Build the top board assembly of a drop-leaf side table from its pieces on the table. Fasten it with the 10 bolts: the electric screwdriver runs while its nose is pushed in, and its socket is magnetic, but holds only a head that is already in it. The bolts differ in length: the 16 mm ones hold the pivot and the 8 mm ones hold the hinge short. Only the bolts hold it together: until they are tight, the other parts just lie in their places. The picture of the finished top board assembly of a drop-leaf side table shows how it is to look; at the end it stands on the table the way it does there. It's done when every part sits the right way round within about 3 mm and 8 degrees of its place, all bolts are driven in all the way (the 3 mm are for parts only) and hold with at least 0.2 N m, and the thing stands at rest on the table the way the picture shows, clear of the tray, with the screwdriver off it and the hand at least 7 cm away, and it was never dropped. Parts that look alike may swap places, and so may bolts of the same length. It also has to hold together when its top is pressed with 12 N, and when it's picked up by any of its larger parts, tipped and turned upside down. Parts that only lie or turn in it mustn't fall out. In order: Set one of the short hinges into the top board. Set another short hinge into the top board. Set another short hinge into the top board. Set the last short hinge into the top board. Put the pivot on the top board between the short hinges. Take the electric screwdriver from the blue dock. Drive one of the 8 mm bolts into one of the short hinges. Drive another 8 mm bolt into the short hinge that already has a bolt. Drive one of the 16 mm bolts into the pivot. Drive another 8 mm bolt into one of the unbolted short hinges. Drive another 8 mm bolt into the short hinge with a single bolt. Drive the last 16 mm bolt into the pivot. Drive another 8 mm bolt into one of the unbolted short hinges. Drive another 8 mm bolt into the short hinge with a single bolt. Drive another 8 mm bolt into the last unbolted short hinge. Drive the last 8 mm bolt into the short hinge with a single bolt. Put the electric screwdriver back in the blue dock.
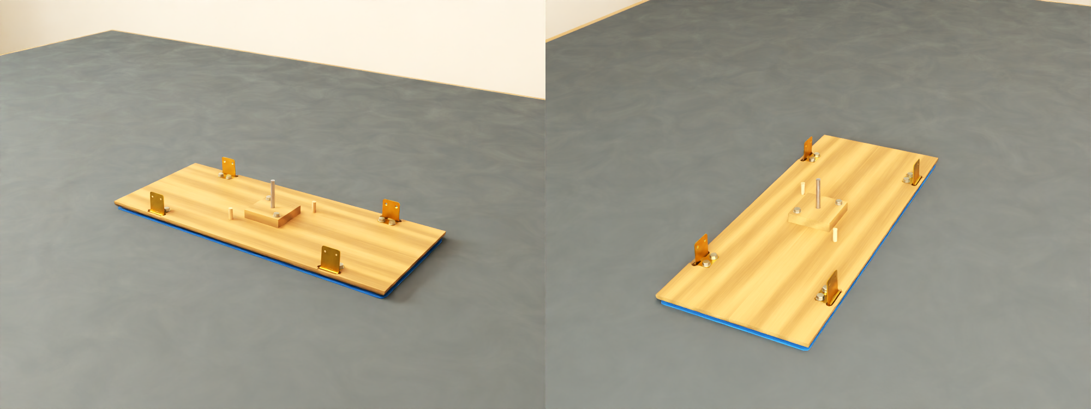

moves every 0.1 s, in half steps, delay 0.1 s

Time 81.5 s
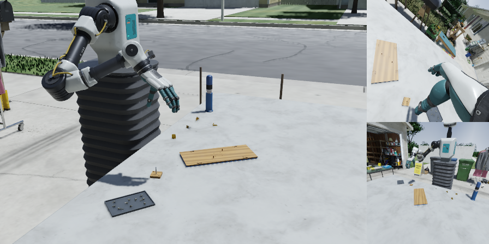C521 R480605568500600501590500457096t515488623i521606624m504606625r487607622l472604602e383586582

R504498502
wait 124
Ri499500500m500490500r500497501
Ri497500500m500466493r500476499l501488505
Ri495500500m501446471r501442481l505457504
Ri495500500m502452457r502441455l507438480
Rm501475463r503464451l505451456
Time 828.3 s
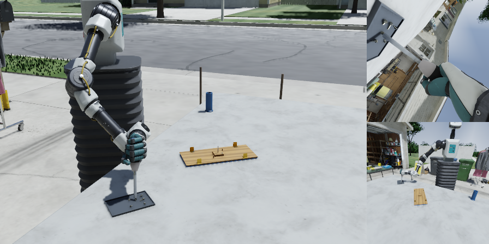C521 R447632515439490421579498439000t535563603i520537569m505535569r491532564l478531561e399587593

hold
hold
hold
hold
Rl502509487
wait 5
R502496504
R502498504
hold
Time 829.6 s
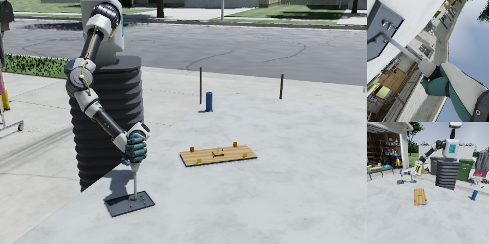C521 R447632515439490421579498439000t535563603i520537569m505535569r491532564l478531561e399587594

R502498504
R502498504
hold
R500498502
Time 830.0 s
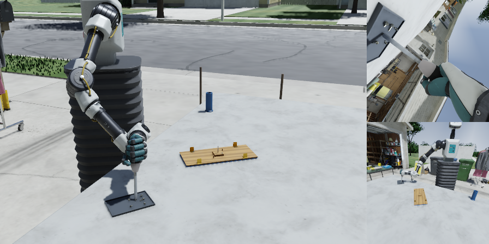C521 R447632515439490421579498439000t535563603i520537569m505535569r491532564l478531561e399588594

hold
Rm500510492
Rr499512492
R502496502
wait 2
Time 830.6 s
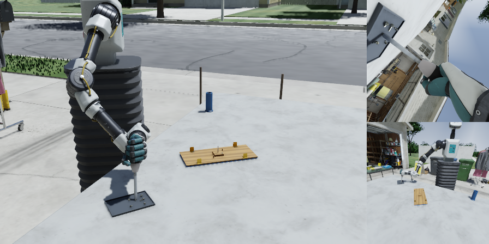C521 R447632515439490421579498439000t535563603i520537569m506534569r491532564l478531561e399588594

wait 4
Rm499511493
hold
Rr498512491
hold
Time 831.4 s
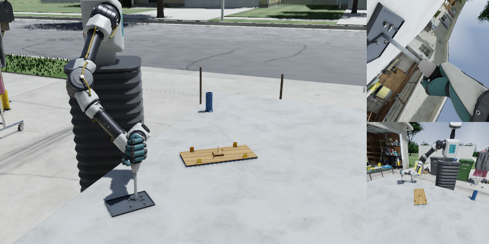C521 R447632515439490421579498439000t535563603i520537569m505535569r491532564l478531561e399588594

hold
R500496500
R496496496
R494496494
R492496492
R488496490
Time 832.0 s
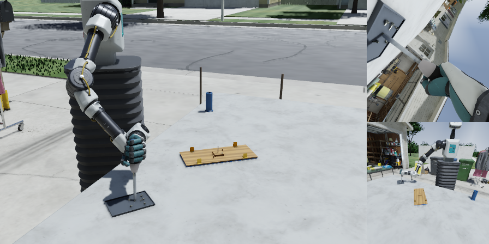C521 R446632514439490421579498439000t535563603i520537569m505535569r491532564l478531561e399587593

R487494486
R483496481500502500500
R481496479
R479494479500502500500
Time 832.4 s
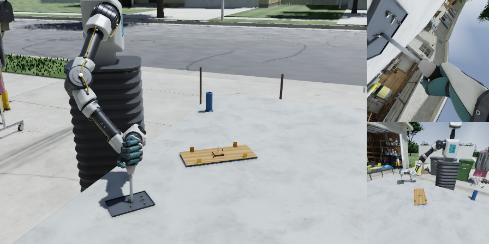C521 R443632510439490422579498439000t535563603i520537569m505535569r491532564l478531561e398585592

R479496479
R479496479500502500500i500509486
R479494479
R479494477500502500500
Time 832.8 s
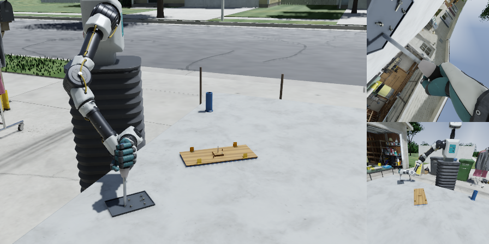C521 R438632505438490423578497438000t535563603i520537569m505535569r491532564l478531561e397583591

R481496479
R483496483500502500500
R484496487
R490496490502502500500
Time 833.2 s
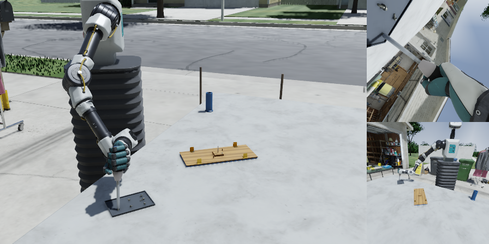C521 R434632501437490423577497437000t535563603i520537569m505535569r491532564l478531561e397583590

R492496492
R494494494
R494494496
hold
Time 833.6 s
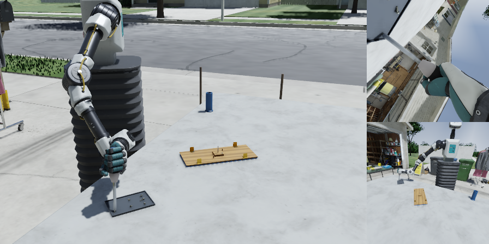C521 R432632499436490424577498436000t535563603i520537569m505535569r491532564l478531561e397582590

hold
hold
hold
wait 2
R502496504500500500500i501509486
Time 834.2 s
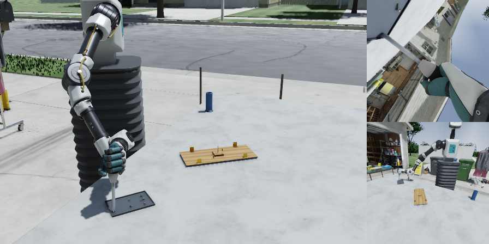C521 R431632498436490424577498436000t535563603i520537569m505535569r491532564l478531561e397582590

hold
hold
hold
hold
hold
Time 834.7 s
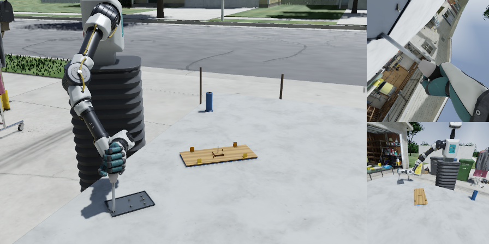C521 R432632498436490424577498436000t535563603i520537569m505535569r491532564l478531561e398582590

hold
Rm500511492
hold
Rl501509488
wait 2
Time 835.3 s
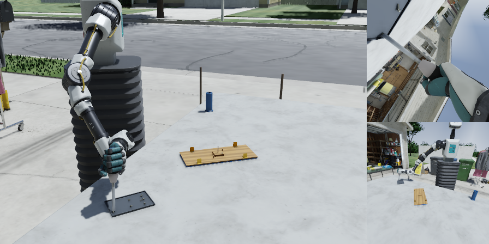C521 R432632498436490424577498436000t535563603i520537569m506535569r491532564l478531561e398582590

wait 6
Rl501508487
hold
hold
hold
hold
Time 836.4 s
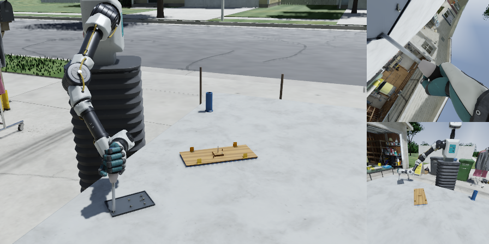C521 R432632498436490424577498436000t535563603i520537569m506535569r491532564l478531561e398582590

Rl502508487
hold
Rm499511493
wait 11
R500494502l502508486
R500490502
R500488502m500510492
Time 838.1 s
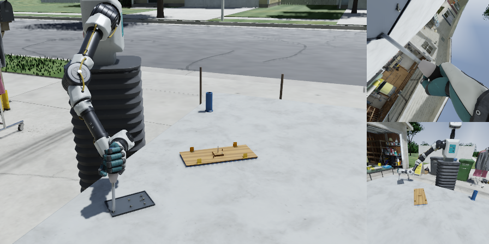C521 R431632498436490424577498436000t535563603i520537569m505535569r491532564l478531561e397582590

R502486502
R498486504500504498500
R492488508498510492500
R484496511499518484500
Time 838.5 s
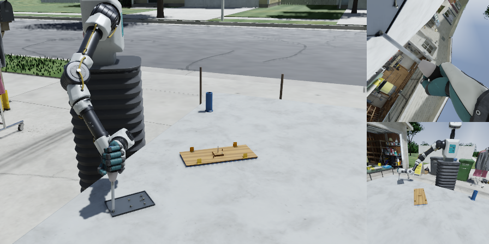C521 R430631499434491426575496434000t535563603i520537569m506534569r491532564l478531561e397581589

R478502513499524480500
R475504515499526478500m499511493
R475504517497526476500
R475506519497526476500
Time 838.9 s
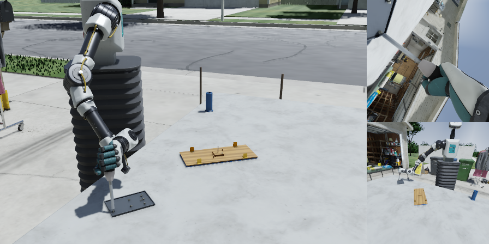C521 R425633502421501439560484422000t535563603i520537569m505534569r491532564l478531561e399583590

R475506521499528476500
R477508523499528476500l502509487
R483510525497528476500
R483512525497528476500i500509487
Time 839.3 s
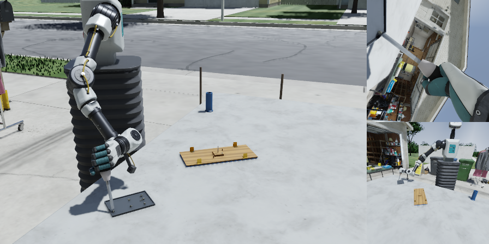C521 R419636507412514455540474412000t535563603i520537569m505535569r491532564l478531561e402586591

R483512525497528474500
R483510525497526474500
R487510528499526476500
R489510528499528476500
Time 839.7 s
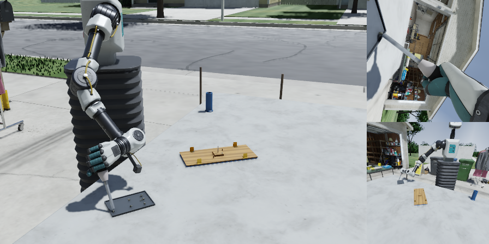C521 R415640512408529473518468407000t535563603i520537569m505535569r491532564l478531561e403586592

R493512528497528476500
R493514528497528476500
R495514528499526476500
R497514528499526476500
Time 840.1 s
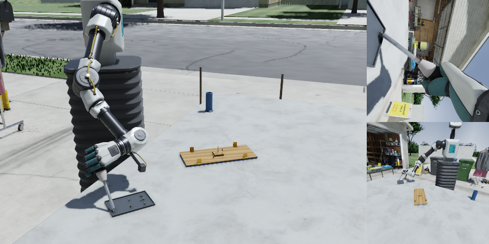C521 R414645518411544490493465407000t535563603i520537569m505535569r491532564l478531561e406586591

R497514528497528476500
R501516530497528476500
R505514528497528476500
R507516528497528476500i501509487
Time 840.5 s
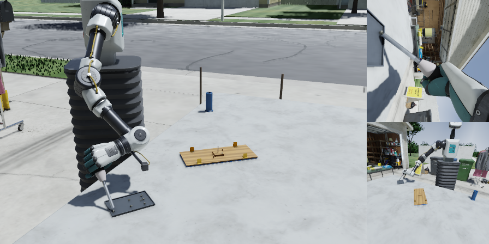C521 R413650524419558506469466411000t535563603i520537569m505535569r491532564l478531561e408586591

R509516526497526474500
R511516526497526474500
R511514524497528476500
R513514524499528476500
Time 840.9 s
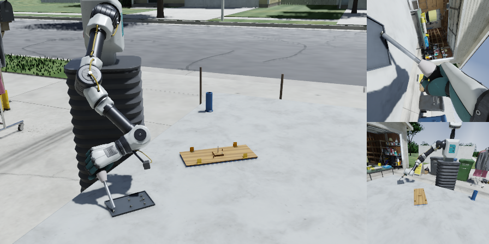C521 R416655530433572519447472420000t535563603i520537569m505535569r491532564l478531561e409584589

R515512525497528476500
R517512525497526476500
R517512525497526476500l501508487
R519510521497528476500
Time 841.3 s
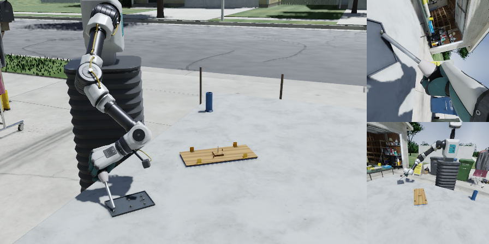C521 R420660535451582529429481432000t535563603i520537569m505535569r491532564l478531561e409581586

R521508521497528476500
R523508521497526476500r499512491
R525508521497526476500
R527508517497528474500
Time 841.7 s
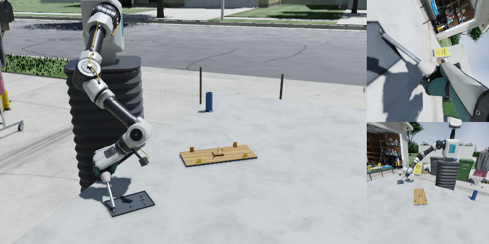C521 R425663539472589535415493448000t535563603i520537569m505535569r491532564l478531561e409576583

R527508517497528476500
R527506515497526476500
R530504513497526476500
R530500509497526476500m500510492
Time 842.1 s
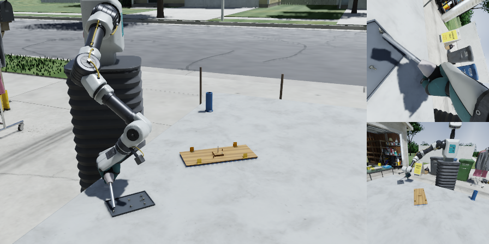C521 R432666542495593537406508466000t535563603i520537569m505535569r491532564l478531561e409570580

R530500509497528476500
R530500509497528476500
R532500507497526476500
R534498507497526476500
